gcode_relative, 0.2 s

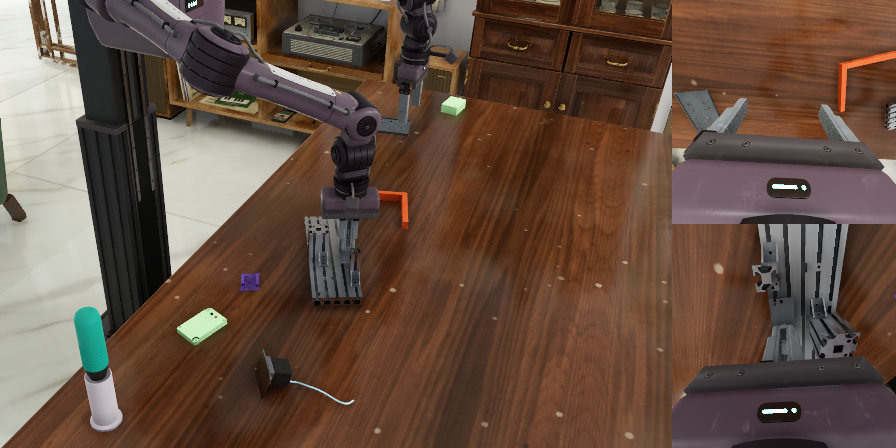R 532 -146 56, 0 0 -100, -90 -44 0, 7. L 525 301 174, 0 -1 -100, -1 -100 1, 102. Base. Camera 903 -1281 873, -28 79 -54, 93 36 4

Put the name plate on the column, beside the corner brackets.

T1 G91 G1 X0.6 Y-1.1 Z-2.9 A0.0 B0.0 C0.0 S0.0
